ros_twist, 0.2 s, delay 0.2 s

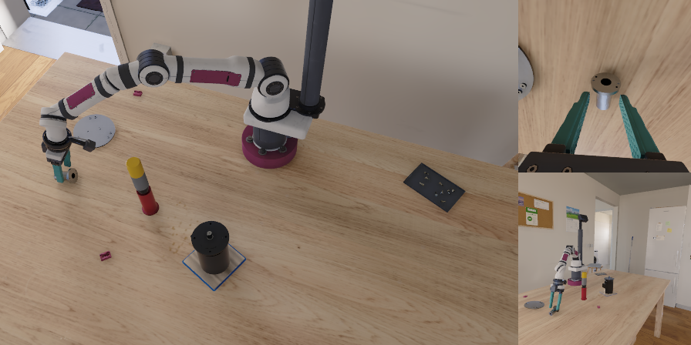R 319 -517 44, 5 -25 -97, 98 22 -1, 45. Camera 844 283 1118, -54 -20 -82, -34 94 -1

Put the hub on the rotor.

twist: {linear: {x: 0.003, y: -0.007, z: -0.038}, angular: {x: 0.00, y: 0.00, z: 0.00}}
gripper: {position: 0.045}
